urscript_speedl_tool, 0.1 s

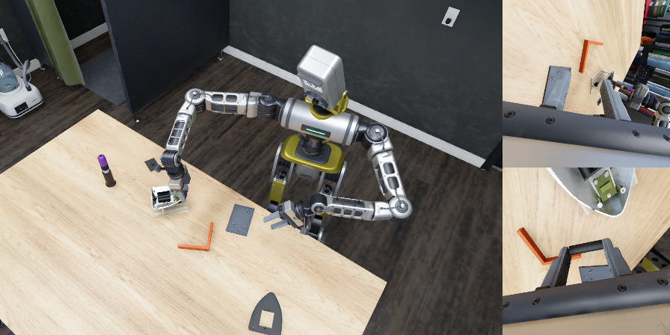R -216 1315 952, 17 98 -6, 12 4 99, 48. L 140 1272 791, -81 59 -5, -59 -80 8, 44. Base. Camera 2222, 4 76 64, 100 -5 0

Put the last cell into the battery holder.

speedl(in_tool([0.157, 0.036, 0.025, 0.08, 0.21, 1.56]), a=5) # right
rq_move(150) # right
speedl(in_tool([0.000, 0.000, 0.000, 0.00, 0.00, 0.00]), a=5) # left
rq_move(152) # left
set_base([0.000, 0.000, 0.00])
